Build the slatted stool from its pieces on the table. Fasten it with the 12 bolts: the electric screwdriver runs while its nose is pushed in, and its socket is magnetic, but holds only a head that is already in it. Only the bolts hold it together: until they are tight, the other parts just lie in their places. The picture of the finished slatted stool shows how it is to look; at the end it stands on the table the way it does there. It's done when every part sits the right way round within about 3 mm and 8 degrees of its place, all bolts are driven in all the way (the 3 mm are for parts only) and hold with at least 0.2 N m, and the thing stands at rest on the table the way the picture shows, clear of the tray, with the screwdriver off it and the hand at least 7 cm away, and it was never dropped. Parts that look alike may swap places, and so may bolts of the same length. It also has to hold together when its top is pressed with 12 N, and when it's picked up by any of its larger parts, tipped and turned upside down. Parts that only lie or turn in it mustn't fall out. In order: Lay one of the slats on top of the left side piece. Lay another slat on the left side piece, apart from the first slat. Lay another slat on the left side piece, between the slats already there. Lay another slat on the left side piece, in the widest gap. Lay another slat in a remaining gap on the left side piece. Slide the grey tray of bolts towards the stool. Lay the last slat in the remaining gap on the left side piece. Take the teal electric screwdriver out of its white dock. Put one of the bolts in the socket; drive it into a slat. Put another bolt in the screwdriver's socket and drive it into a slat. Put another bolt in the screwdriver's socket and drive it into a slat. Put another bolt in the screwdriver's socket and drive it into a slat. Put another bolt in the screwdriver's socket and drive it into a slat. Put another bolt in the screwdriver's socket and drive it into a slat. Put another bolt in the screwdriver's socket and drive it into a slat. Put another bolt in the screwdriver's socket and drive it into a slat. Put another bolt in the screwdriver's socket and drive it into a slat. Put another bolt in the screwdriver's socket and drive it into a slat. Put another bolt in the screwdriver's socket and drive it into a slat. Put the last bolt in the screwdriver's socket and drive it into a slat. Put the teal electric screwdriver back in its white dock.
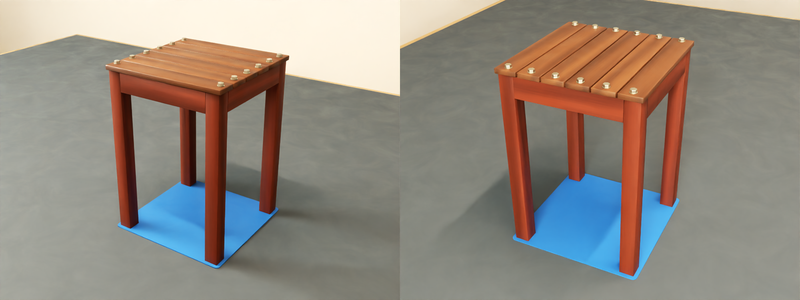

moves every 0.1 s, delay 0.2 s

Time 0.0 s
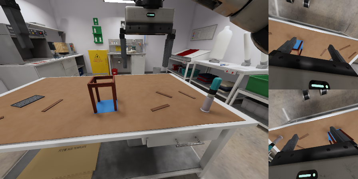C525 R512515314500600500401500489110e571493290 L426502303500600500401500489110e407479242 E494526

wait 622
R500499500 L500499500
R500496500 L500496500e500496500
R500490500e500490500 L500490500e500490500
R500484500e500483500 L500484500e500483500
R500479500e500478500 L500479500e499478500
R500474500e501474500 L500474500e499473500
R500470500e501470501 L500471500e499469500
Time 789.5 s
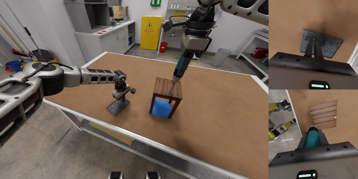C544 R544548326499600500527501596034e603512288 L480627351500600500439500420009e432541306 E500544

hold
hold
hold
hold
hold
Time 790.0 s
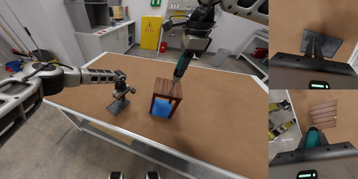C544 R544548326499600500527501596034e603512288 L480627351500600500439500420009e432541306 E500544

hold
hold
hold
hold
hold
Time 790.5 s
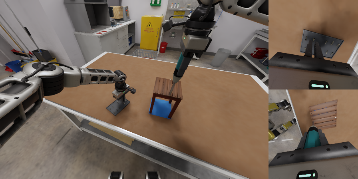C544 R544548327499600500527501596034e603512288 L480627351500600500439500420009e432541306 E500544

hold
hold
hold
hold
hold
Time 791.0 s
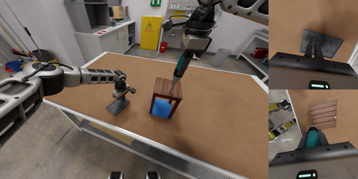C544 R544548326499600500527501596034e603512288 L480627351500600500439500420009e432541306 E500544

hold
hold
hold
hold
hold
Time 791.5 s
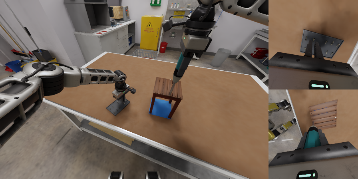C544 R544548326499600500527501596034e603512288 L480627351500600500439500420009e432541306 E500544

hold
hold
hold
hold
hold
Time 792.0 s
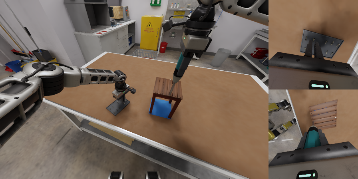C544 R544548326499600500527501596034e603512288 L480627351500600500439500420009e432541306 E500544

hold
hold
hold
hold
hold
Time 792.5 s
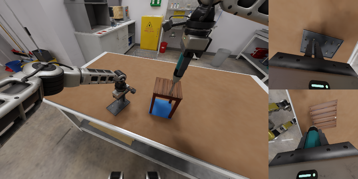C544 R544548327499600500527501596034e603512288 L480627351500600500439500420009e432541306 E500544

hold
hold
hold
hold
hold
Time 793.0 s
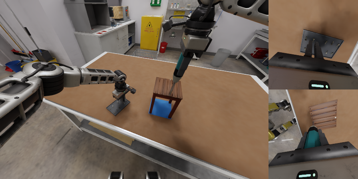C544 R544548327499600500527501596034e603512288 L479627351500600500439500420009e432541306 E500544

hold
hold
hold
hold
hold
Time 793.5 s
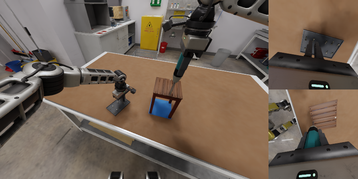C544 R544548326499600500527501596034e603512288 L480627351500600500439500420009e432541306 E500544

hold
hold
hold
hold
hold
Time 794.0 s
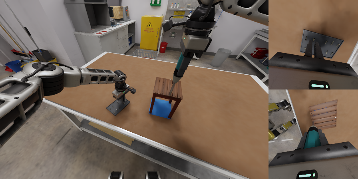C544 R544548326499600500527501596034e603512288 L480627351500600500439500420009e432541306 E500544

hold
hold
hold
hold
hold
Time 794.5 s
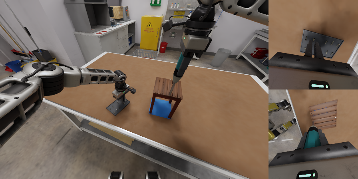C544 R544548326499600500527501596034e603512288 L480627351500600500439500420009e432541306 E500544

hold
hold
hold
R501504500
R503504499
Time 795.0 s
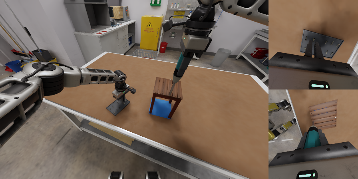C544 R544548327499600500527501596034e603512288 L479627351500600500439500420009e432541306 E500544

R504503498
R505504498
R505504498
hold
hold
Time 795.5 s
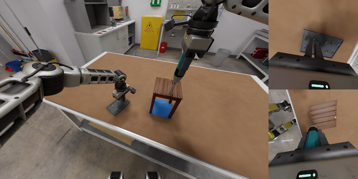C544 R545548326497600501527500596034e604512287 L480627351500600500439500420009e432541306 E500544

hold
hold
R501504500
R500505500
R499505501
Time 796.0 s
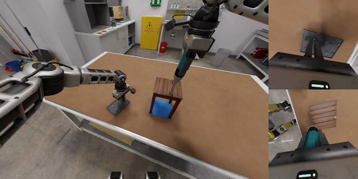C544 R545548326497600501527500596034e604512287 L480627351500600500439500420009e432541306 E500544

R499504501
R499504501
hold
hold
hold
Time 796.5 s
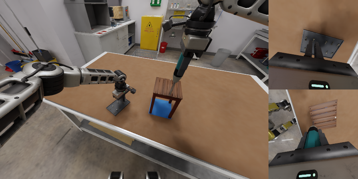C544 R544548327499600499527501596034e603512288 L479627351500600500439500420009e432541306 E500544

hold
hold
hold
hold
hold
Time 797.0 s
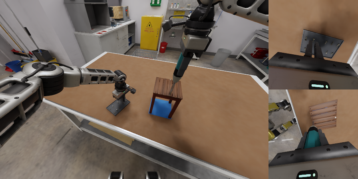C544 R544548327499600499527501596034e602512288 L479627351500600500439500420009e432541306 E500544

hold
hold
hold
hold
hold
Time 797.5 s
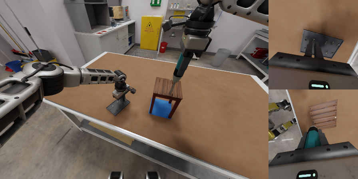C544 R544548327499600499527501596034e602512288 L479627351500600500439500420009e432541306 E500544

hold
hold
hold
hold
hold
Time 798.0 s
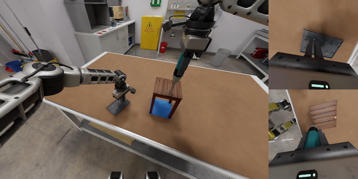C544 R544548327499600499527501596034e602512288 L479627351500600500439500420009e432541306 E500544

hold
hold
hold
hold
hold
